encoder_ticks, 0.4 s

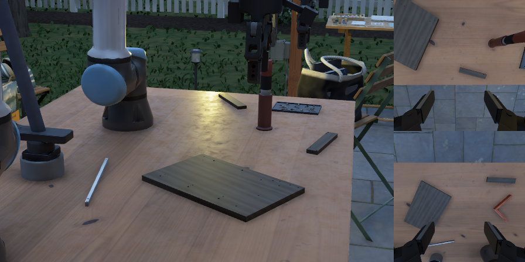R joints 12 2 92 94 90 12, 530 -184 1081, 0 0 -100, 0 -100 0, 85. L joints -1 3 95 98 90 -1, 569 296 1053, 0 0 -100, 0 100 0, 85. Camera 687 -1263 1324, -23 92 -31, 97 24 0
2183,2075,3090,3117,3072,2183,85,2035,2078,3133,3163,3072,2035,85

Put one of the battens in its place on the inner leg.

2176,2075,3098,3125,3072,2199,85,2035,2078,3133,3163,3072,2035,85
